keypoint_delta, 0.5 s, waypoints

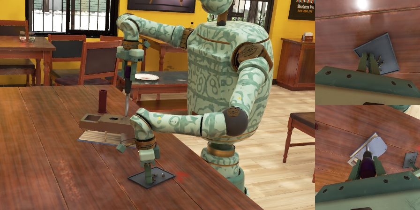R -91 389 1687, 0 100 -1, 81 0 -59, 35. L 23 645 1272, 16 99 2, -10 0 99, 8. Base. Camera 1423, 2 29 96, 100 -8 0

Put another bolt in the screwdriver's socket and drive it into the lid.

R499503500509501494493501505 L500502500500501492498501507 B500500500
